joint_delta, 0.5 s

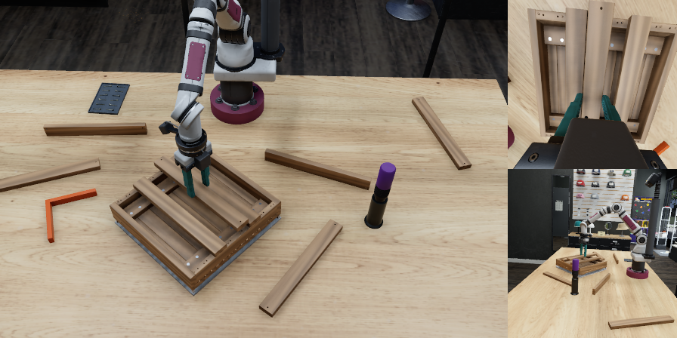R joints 8 37 89 -16 63 -74, 443 -61 125, 0 0 -100, 75 -66 0, 37. Camera 1241 123 1080, -67 -4 -74, -5 100 -1

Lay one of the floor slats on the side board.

R498511510508476509463
